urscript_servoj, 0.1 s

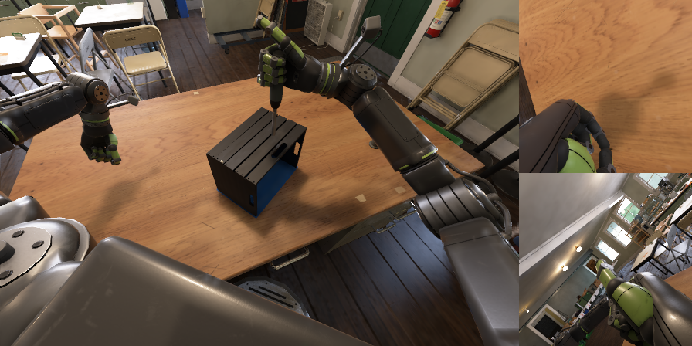R joints 69 6 -57 69 146 -54 14, 437 168 432, -80 59 11, 60 79 13, 0, tips 64 95 80, 22 35 62, 5 32 57, -11 29 54, -28 42 70. L joints 72 85 -82 80 82 -102 64, 289 571 132, -51 -48 -72, -4 -81 58, 0, tips 18 -38 106, 19 -51 108, 6 -44 67, -10 -41 60, -21 -40 55. Torso joints 405. Base. Camera 92 29 604, 56 20 -81, 35 -94 0
servoj([1.2058, 0.1110, -0.9939, 1.2120, 2.5562, -0.9420, 0.2390]) # right
rq_move(255) # right
set_thumb([0.064, 0.095, 0.080]) # right
set_index([0.022, 0.035, 0.062]) # right
set_middle([0.005, 0.032, 0.057]) # right
set_ring([-0.011, 0.029, 0.054]) # right
set_little([-0.028, 0.042, 0.070]) # right
servoj([1.2606, 1.4921, -1.4353, 1.3960, 1.4300, -1.7716, 1.1203]) # left
rq_move(255) # left
set_thumb([0.018, -0.038, 0.106]) # left
set_index([0.019, -0.051, 0.108]) # left
set_middle([0.006, -0.044, 0.067]) # left
set_ring([-0.010, -0.041, 0.060]) # left
set_little([-0.021, -0.040, 0.055]) # left
set_torso([0.405])
set_base([0.000, 0.000, 0.0000])

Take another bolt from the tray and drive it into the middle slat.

servoj([1.2099, 0.1127, -0.9963, 1.2133, 2.5541, -0.9416, 0.2416]) # right
set_index([0.022, 0.036, 0.062]) # right
set_middle([0.005, 0.035, 0.056]) # right
set_ring([-0.012, 0.032, 0.051]) # right
set_little([-0.028, 0.042, 0.069]) # right
servoj([1.2807, 1.4110, -1.4015, 1.3547, 1.4567, -1.7813, 0.9463]) # left
set_thumb([0.017, -0.039, 0.105]) # left
set_index([0.019, -0.048, 0.106]) # left
set_base([0.000, 0.000, 0.0001])
